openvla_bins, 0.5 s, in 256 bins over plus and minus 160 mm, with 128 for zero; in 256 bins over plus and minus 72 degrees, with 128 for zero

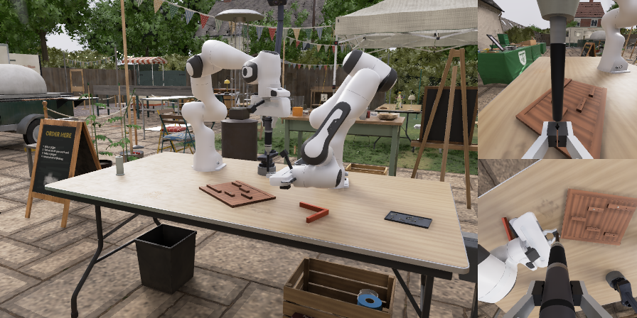R 121 -141 1469, 0 98 20, -63 -16 76, 30. L 130 68 1507, -89 -1 45, 45 -19 87, 2. Camera 511, 0 -98 -21

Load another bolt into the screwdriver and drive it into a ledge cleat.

129 128 127 129 162 136 0 128 128 128 128 128 128 0
